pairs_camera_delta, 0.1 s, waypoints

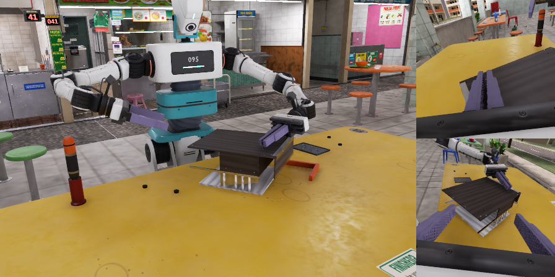R -154 -58 1119, 92 25 29, 22 27 -94, 128. L 186 11 1100, -70 45 -55, -67 -16 72, 6. Base. Camera 500, -4 -96 -29

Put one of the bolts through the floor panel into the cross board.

R: position x=+0 y=+0 z=+0 rotation rx=-0.3 ry=+0.0 rz=+0.1 | L: position x=+0 y=+0 z=+1 rotation rx=+0.0 ry=+0.0 rz=+0.1 grip=-6 | base forward=+0 left=+0 turn_left=+0.0
